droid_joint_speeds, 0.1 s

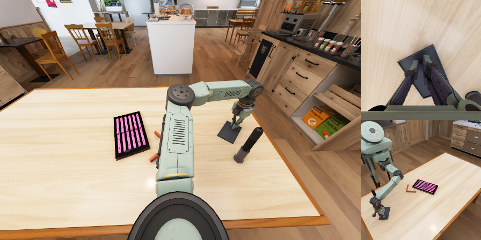R joints -4 100 99 79 78 84 -7, 717 -345 27, 0 0 -100, -92 -40 -1, 10. Torso joints 587. Base. Head -2 45. Camera 237 -3 559, 71 -2 -71, -4 -100 0

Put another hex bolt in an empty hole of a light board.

[0.01, -0.02, 0.02, -0.01, 0.02, -0.02, 0.00, 0.92, 0.000, 0.000, 0.000, 0.00, 0.00, 0.00]
